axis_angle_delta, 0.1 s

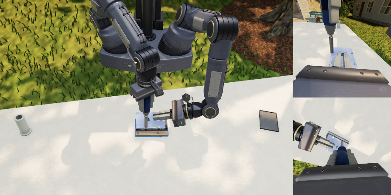R 511 21 175, 0 0 -100, 60 -80 0, 32. L 471 60 77, 0 -96 -28, -100 0 0, 7. Base. Camera 1233 56 920, -72 -3 -69, -5 100 0

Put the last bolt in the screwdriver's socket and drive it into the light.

right position: 0.0 0.0 -0.5; rotation: -0.70 0.71 -0.08 0.3; gripper: 0.0
left position: 0.1 -0.1 -0.9; rotation: 1.00 0.07 0.00 3.0; gripper: 0.9
base: 0.0 0.0 0.0
